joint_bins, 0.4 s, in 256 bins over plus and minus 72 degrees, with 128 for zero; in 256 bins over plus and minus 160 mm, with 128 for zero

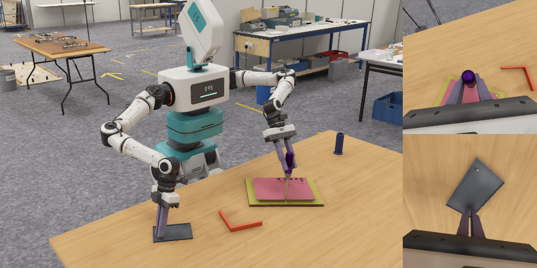R joints 57 67 -69 87 -119 81 -64, 476 -516 23, 8 -28 -96, 99 -6 10, 6. L joints 99 18 -103 85 -112 60 -119, 634 19 181, 56 -15 -82, -26 -97 0, 32. Torso joints 331. Base. Camera 1537 -1152 925, -72 57 -38, 63 78 -2

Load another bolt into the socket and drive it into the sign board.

127 127 128 130 127 128 131 42 127 128 127 127 127 127 128 1 128 128 128 128
